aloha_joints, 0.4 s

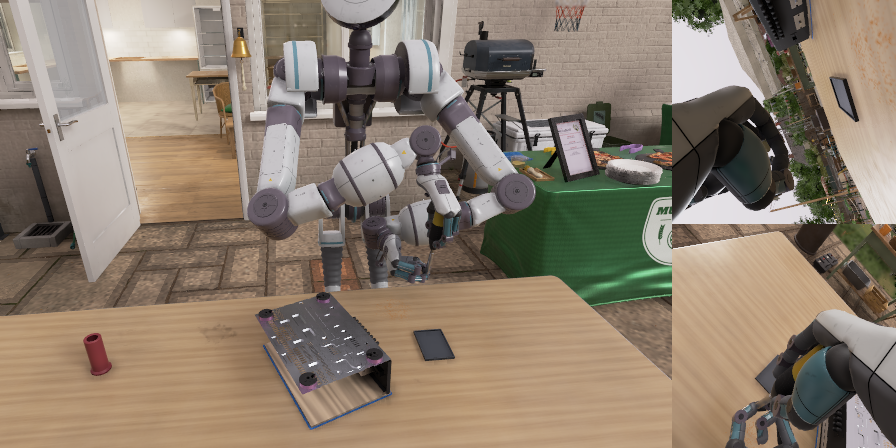R joints 57 14 -68 122 26 -110 64, 464 141 253, -13 -9 -99, 96 25 -15, 23, tips 21 35 152, 34 77 154, 8 80 154. L joints 49 34 -105 118 -51 -115 26, 459 134 129, 57 81 -14, -82 55 -15, 0, tips 25 -51 133, 28 -65 135, 8 -55 84. Torso joints 560. Base. Camera 1485 -258 782, -90 11 -42, 13 99 -1
[0.852, 0.588, -1.828, 2.065, -0.898, -2.003, 0.450, 0.00, 0.025, -0.051, 0.133, 0.028, -0.065, 0.135, 0.008, -0.055, 0.084, 0.996, 0.236, -1.190, 2.130, 0.462, -1.922, 1.111, 0.20, 0.021, 0.035, 0.152, 0.034, 0.077, 0.154, 0.008, 0.080, 0.154, 0.560, 0.000, 0.000, 0.000]

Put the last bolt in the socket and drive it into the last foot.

[0.852, 0.589, -1.828, 2.067, -0.898, -2.003, 0.449, 0.00, 0.024, -0.054, 0.132, 0.029, -0.062, 0.133, 0.008, -0.055, 0.084, 0.945, 0.269, -1.196, 2.208, 0.339, -1.925, 1.234, 0.07, 0.023, 0.066, 0.140, 0.031, 0.064, 0.150, 0.008, 0.064, 0.147, 0.560, 0.000, 0.000, 0.000]
